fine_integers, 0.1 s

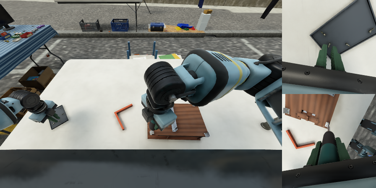R 307 -49 249, 1 -1 -100, -86 -51 0, 33. L 413 514 39, -1 0 -100, 99 -15 -1, 11. Base. Camera 154 0 613, 62 0 -78, 0 -100 0
30732,-4922,24908,27255,-15556,157,3259,41318,51431,3942,-23747,-20409,115,1134,0,0,0

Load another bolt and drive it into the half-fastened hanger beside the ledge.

30631,-4922,25208,27260,-15559,165,0,41308,51426,3958,-23750,-20408,111,1134,-7,23,0
